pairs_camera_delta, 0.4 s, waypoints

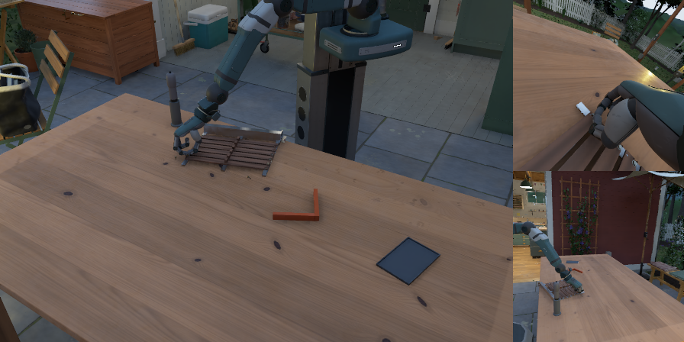R -238 -52 1645, 3 96 29, -99 5 -9, 0, tips 18 39 106, 20 50 108, 7 45 63. Base. Camera 880, -1 -83 -55

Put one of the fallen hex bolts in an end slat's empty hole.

position x=+0 y=+2 z=+2 rotation rx=-0.1 ry=+0.0 rz=+0.0 thumb thumb_x=+1 thumb_y=+6 thumb_z=-3 index index_x=+0 index_y=-4 index_z=-3 middle middle_x=+0 middle_y=+0 middle_z=+0 | base forward=+0 left=+0 turn_left=+0.0
